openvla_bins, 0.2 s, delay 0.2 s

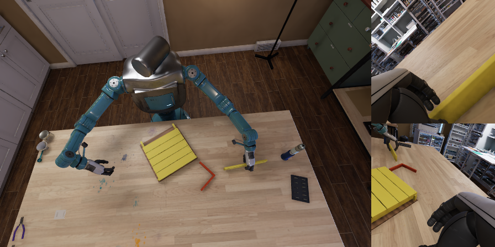R -437 241 977, 25 10 96, 75 61 -26, 36, tips 15 22 124, 21 72 125, 5 72 126. L 384 262 1090, 7 52 85, -17 -83 53, 28, tips 15 -25 125, 21 -68 126, 4 -68 125. Base. Camera 1157, -6 -45 -89

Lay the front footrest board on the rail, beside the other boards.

128 128 128 128 128 128 95 128 128 128 128 128 128 128 128 128 128 129 128 128 128 128 61 128 125 128 128 130 128 128 131 128 128 128 128
